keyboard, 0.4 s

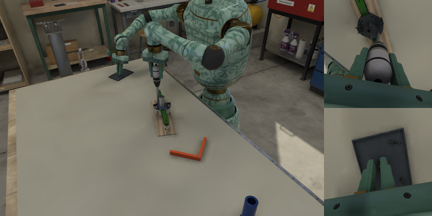R -324 751 1506, -17 96 -22, -77 0 63, 10. L -53 552 1067, -1 100 0, -90 -1 44, 36. Base. Camera 779, -3 57 82, 100 5 0

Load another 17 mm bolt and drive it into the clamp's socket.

L> a2 s2 x35
